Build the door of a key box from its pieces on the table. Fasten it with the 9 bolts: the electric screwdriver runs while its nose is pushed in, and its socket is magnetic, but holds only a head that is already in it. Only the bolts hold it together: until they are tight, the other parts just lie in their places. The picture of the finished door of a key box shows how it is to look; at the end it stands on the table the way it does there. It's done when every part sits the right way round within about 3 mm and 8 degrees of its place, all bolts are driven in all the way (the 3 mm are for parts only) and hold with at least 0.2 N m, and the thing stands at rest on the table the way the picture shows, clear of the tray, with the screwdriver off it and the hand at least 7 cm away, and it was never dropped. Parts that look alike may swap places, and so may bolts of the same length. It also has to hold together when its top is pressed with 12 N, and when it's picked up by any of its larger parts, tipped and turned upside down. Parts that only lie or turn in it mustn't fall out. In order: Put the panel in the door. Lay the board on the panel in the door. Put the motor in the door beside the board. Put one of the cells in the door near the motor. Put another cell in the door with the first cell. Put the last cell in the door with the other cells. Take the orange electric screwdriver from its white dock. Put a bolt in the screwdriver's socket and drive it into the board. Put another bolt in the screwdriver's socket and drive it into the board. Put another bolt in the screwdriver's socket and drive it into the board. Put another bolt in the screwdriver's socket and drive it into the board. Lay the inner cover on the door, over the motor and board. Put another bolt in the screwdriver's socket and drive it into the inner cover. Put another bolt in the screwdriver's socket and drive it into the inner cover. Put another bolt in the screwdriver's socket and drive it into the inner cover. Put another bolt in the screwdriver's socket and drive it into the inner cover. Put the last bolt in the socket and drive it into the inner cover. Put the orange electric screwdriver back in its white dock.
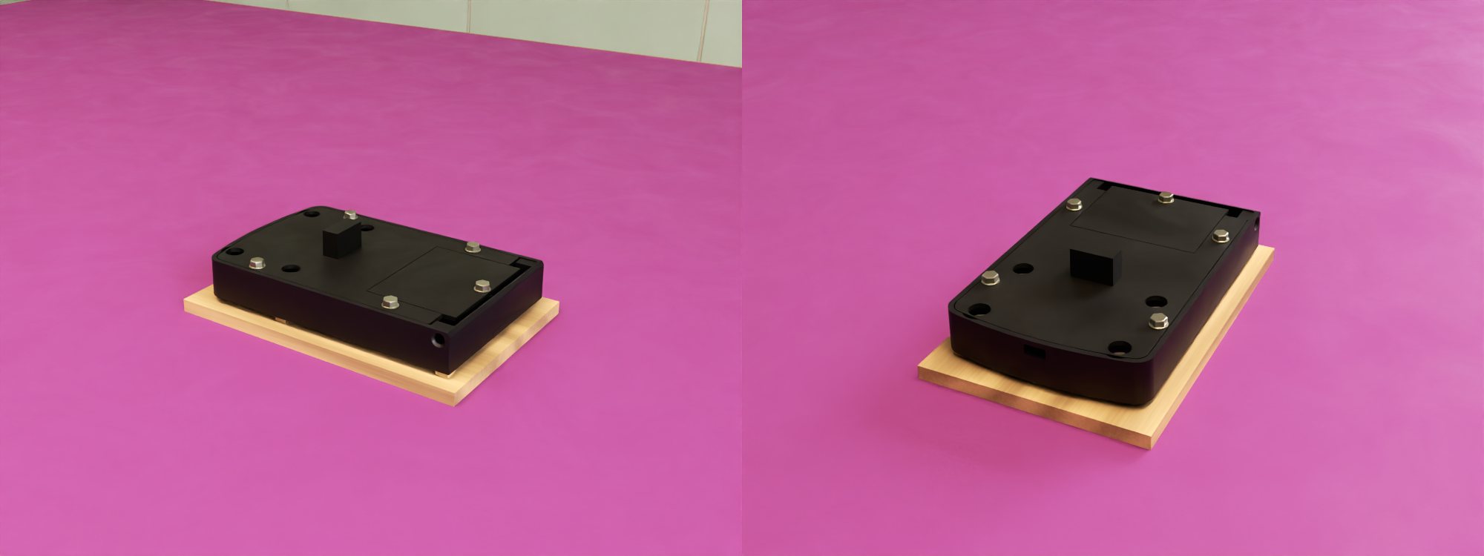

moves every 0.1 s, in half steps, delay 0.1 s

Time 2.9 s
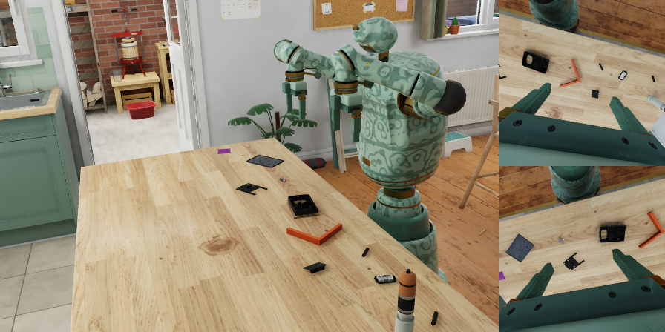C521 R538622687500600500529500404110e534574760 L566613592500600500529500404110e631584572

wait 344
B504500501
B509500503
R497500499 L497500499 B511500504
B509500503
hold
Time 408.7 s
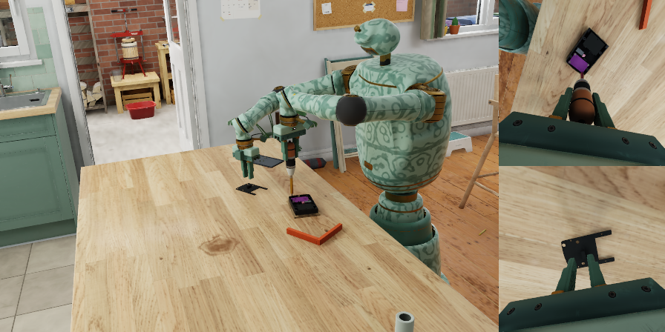C521 R490688700503600498570496429022e528622761 L530655661500600502416501446035e572597602

L502506499
L502508499
L500506500
L500504500
L503502501
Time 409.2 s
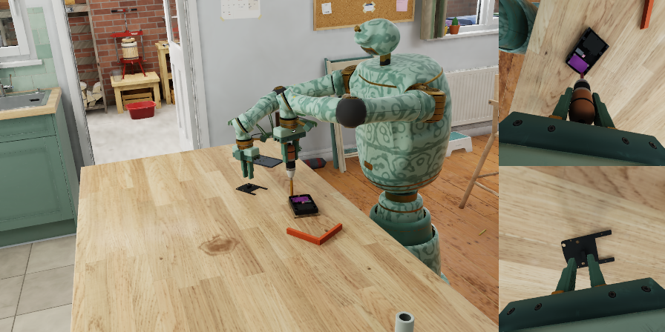C521 R490688700503600498570496429022e528622761 L530657661500600502416501446035e572598602

hold
L502498499
L502498499
hold
hold
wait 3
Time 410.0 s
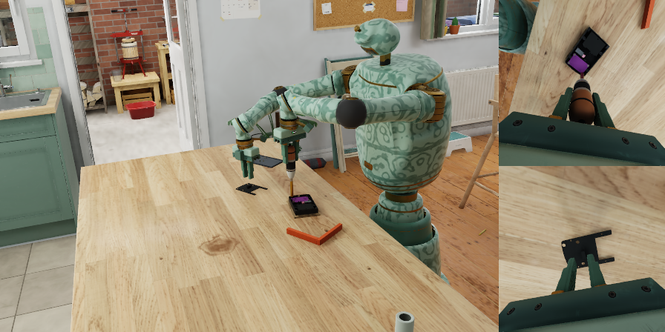C521 R490688700503600498570496429022e528622761 L530658661499600502416500446035e572599602

L501500502
L501504502
L501508502
L503508501
L503508501
L502510499
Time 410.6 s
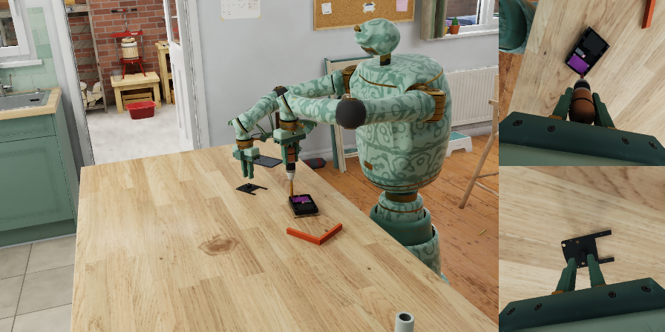C521 R490688700503600498570496429022e528622761 L530659661499600501416500446035e572600602

hold
L502508499
hold
hold
hold
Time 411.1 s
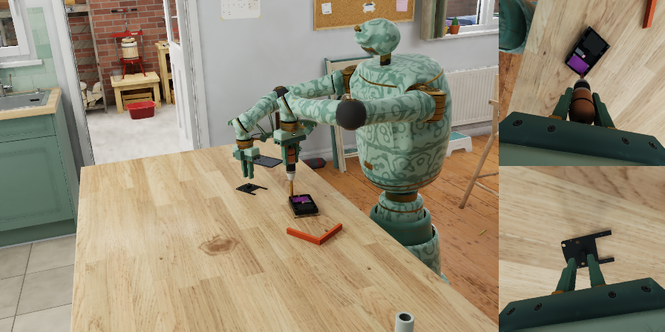C521 R490688700503600498570496429022e528622761 L530660661499600501416500446035e572600602

hold
hold
hold
hold
hold
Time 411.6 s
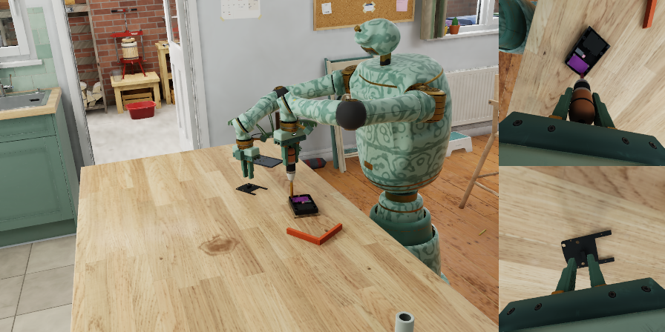C521 R490688700503600498570496429022e528622761 L530660661499600501416500446035e572600602

hold
hold
L500508500
hold
hold
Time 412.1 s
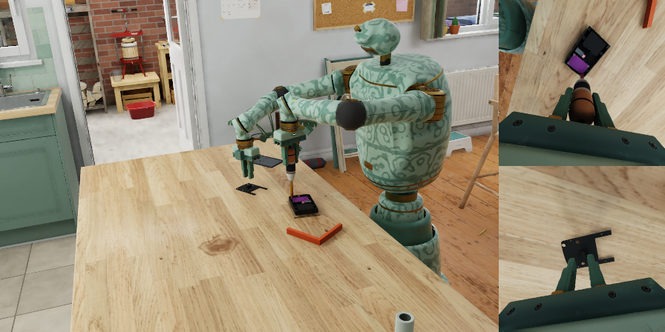C521 R490688700503600498570496429022e528622761 L530660661500600502416500446035e572600602

hold
hold
hold
L502506499
hold
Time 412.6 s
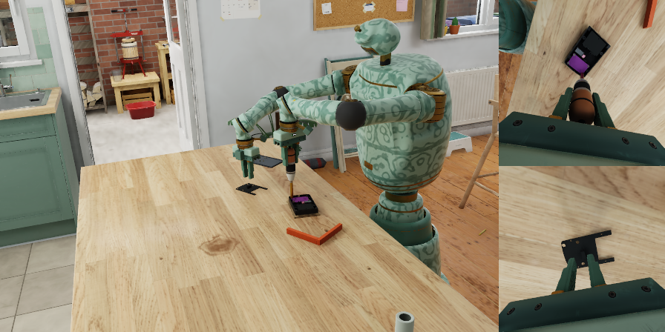C521 R490688700503600498570496429022e528622761 L530660661500600501416501446035e572600602

L503508501
hold
hold
hold
hold
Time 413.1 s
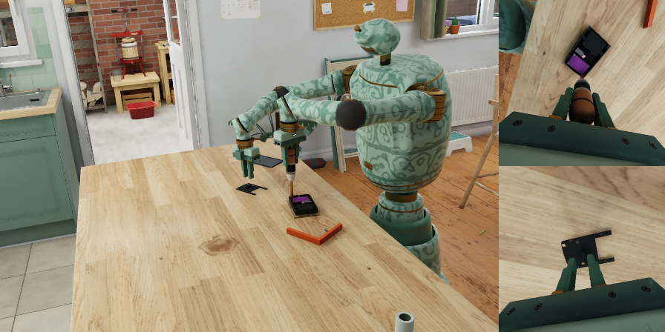C521 R490688700503600498570496429022e528622761 L530661661499600501416500446035e572601602

hold
hold
L502508499500502500500
hold
hold
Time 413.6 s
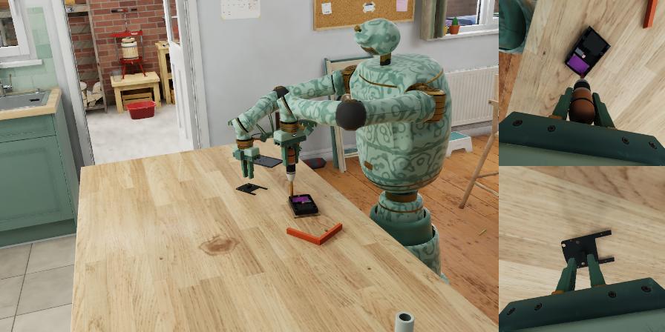C521 R490688700503600498570496429022e528622761 L530661661499600501416500446035e572601602

hold
hold
hold
hold
hold
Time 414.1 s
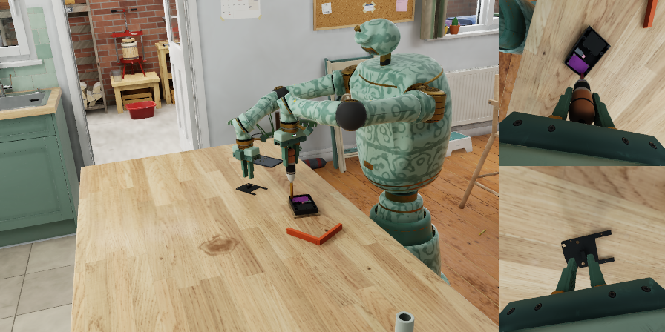C521 R490688700503600498570496429022e528622761 L530661661499600501416500446035e572601602

hold
hold
L500506500
L496504497503500496500
L492502493505500493500
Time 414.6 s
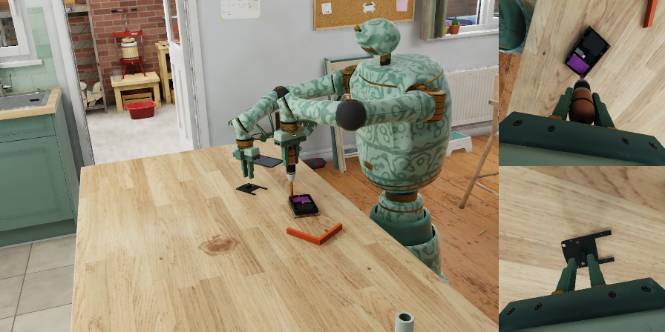C521 R490688700503600498570496429022e528622761 L530661661499600501416500446035e572601602

L488500490508500489500
L484498490509500487500
L483500488510500484500
L483502488510500484500
L481504489510500484500
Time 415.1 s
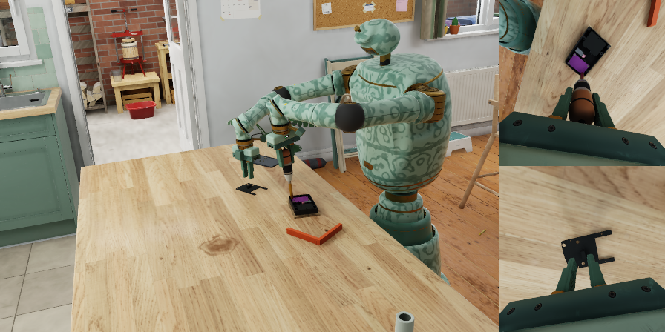C521 R490688700503600498570496429022e528622761 L526660659511599509417514447035e571603603

L481504489510500484500
L481506489511500486500
L484506490509500487500
L487504491508500489500
L489504492505498493500
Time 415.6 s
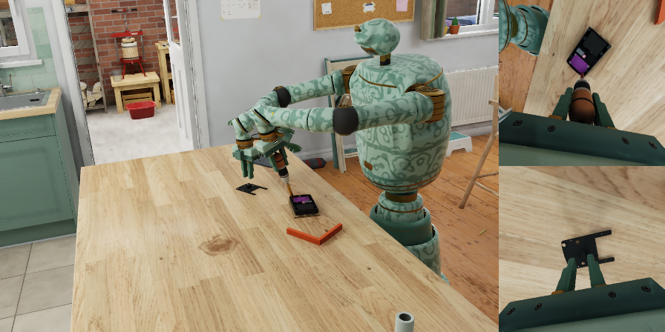C521 R490688700503600498570496429022e528622761 L521661655528594518420533449035e568607610

L494500496504498498500
L499494498501500502500
L504488503498500505500
L510480506496500509500
L522462512490500516500
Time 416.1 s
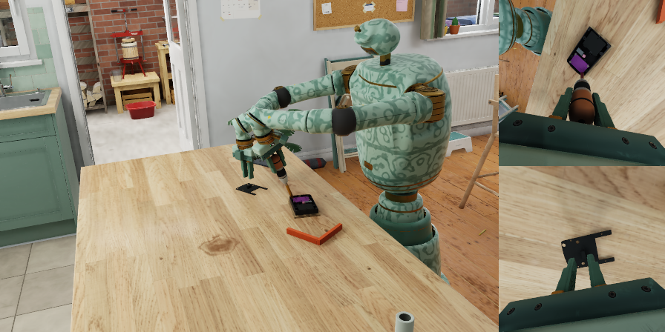C521 R490688700503600498570496429022e528622761 L519661654530593521421536450035e568607611

L533448512487500522500
L546446493487500522500
L554454461489500519500
L556466434493500513500
L555476418494500505500
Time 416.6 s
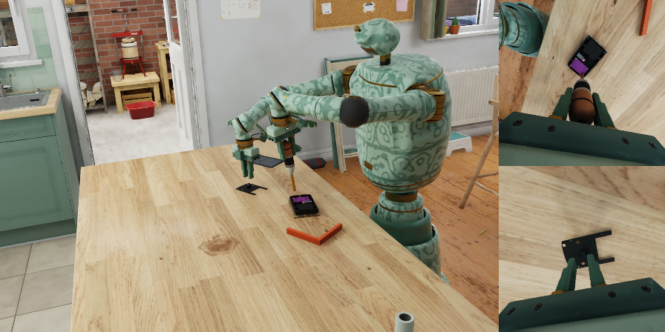C521 R490688700503600498570496429022e528622761 L529650653511599510416514447035e575597597

L551480414495500503500
L550480412496500504500
L551480414497500504500
L552480413497500504500
L551480414496500504500
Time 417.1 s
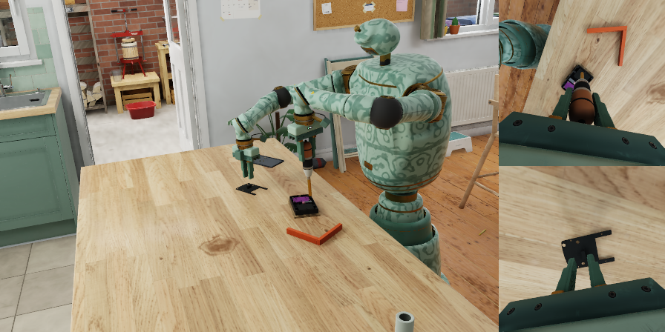C521 R490688700503600498570496429022e528622761 L543645630504600506416507446035e593593577

L550480417496500504500
L547482425496500504500
L541484435
L528488454498500501500
L515492472
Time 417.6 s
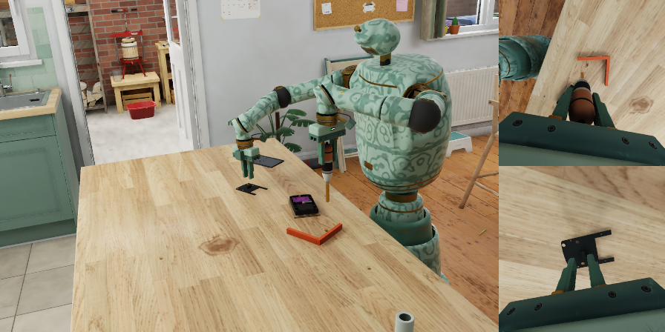C521 R490688700503600498570496429022e528622761 L556640609499600503416501446035e615594565

L506494486
L504496494
L504496498498500501500
hold
hold
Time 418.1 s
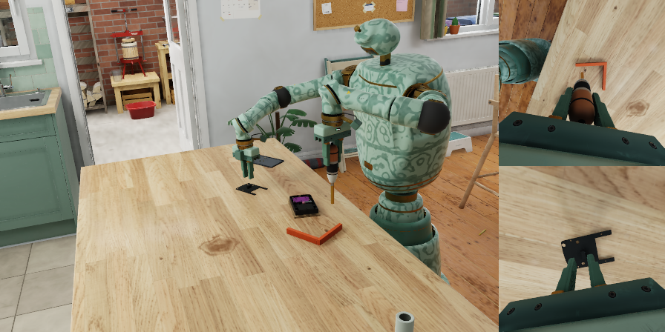C521 R490688700503600498570496429022e528622761 L559639605499600502416500446035e619594564

hold
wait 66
R501500502
R502506499
R501514497
R500524496
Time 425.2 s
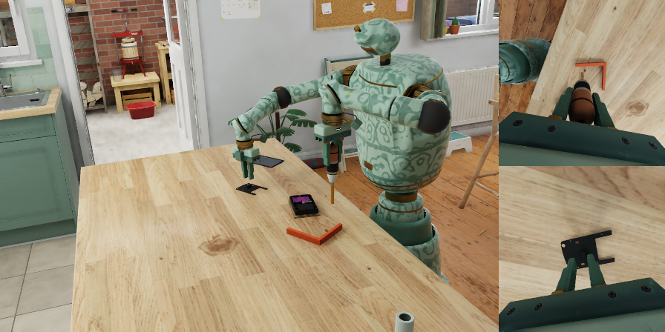C521 R490689700503600498570496429022e528623761 L559639605499600501416500446035e619594564

R501532493498500501500
R502530495
R502522499
R503514501
R502510499
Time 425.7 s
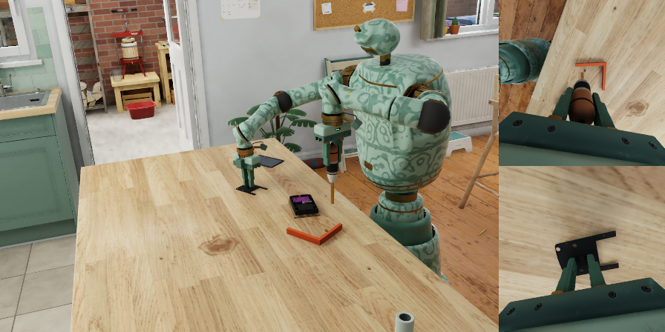C521 R490697699503600497570496429022e529627758 L559639605499600502416500446035e619594564

R502506499
hold
R501500502
R500500500500500500478
hold
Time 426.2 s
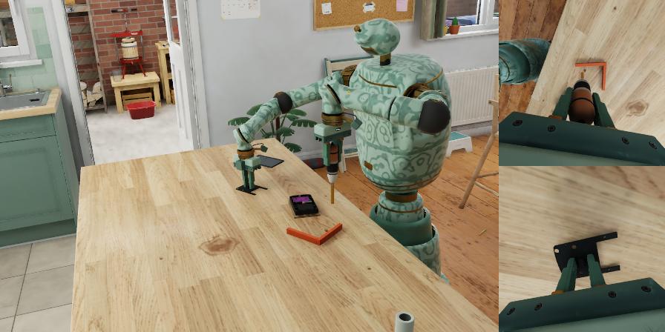C521 R490698699503600497570496429022e529628758 L559639605499600502416500446035e619594564

hold
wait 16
R501496502
R501488502
R502476499
R510460493500504500500
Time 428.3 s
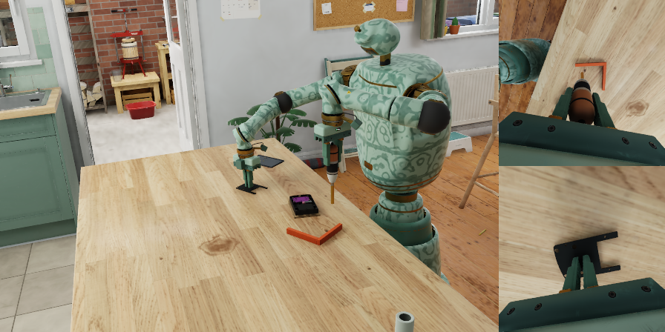C521 R490697699503600497570496429007e529627758 L559639605499600502416500446035e619594564

R521448483500508500500
R541458461502516499500
R562478440504524498500
R573488427503528501500
R574490429503528501500e495482455
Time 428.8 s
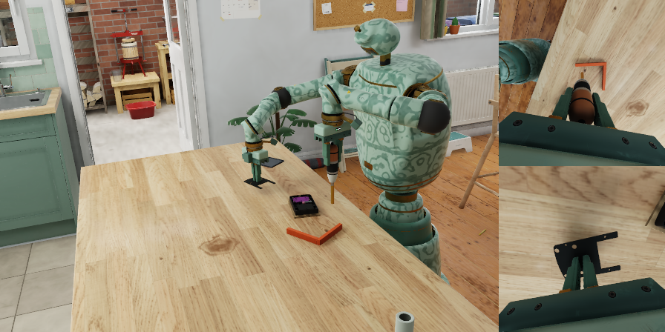C521 R500687688502600498559497419007e528622756 L559639605499600501416500446035e619594564

R574490429502528499500
R577492430502528499500
R575492431503528501500
R573494432501528502500
R572492430501528502500
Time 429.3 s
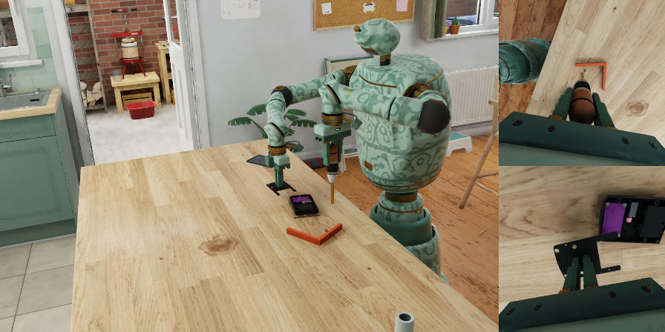C521 R521685668501600500535500406007e528618741 L559639605499600501416500446035e619594564

R573494432500528500500
R564500441500524500500
R551510454500518500500
R529516474500510500500
R510518493
